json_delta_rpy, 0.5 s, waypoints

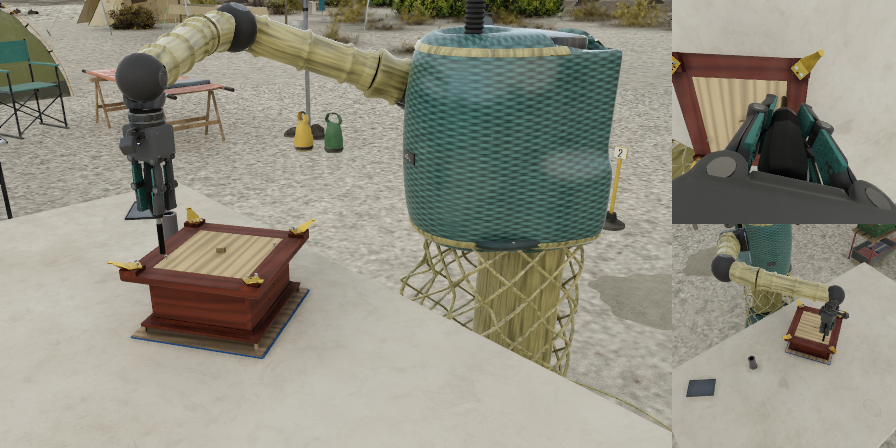R 790 154 266, 1 1 -100, 68 -73 0, 29. Base. Camera 788 1321 661, -27 -89 -37, -96 30 -1

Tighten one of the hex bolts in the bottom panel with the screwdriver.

{"arm": {"position": {"x": -5.5, "y": -7.6, "z": -6.2}, "rotation": {"roll": -0.4, "pitch": 0.2, "yaw": -0.4}, "grip": 0.00}}
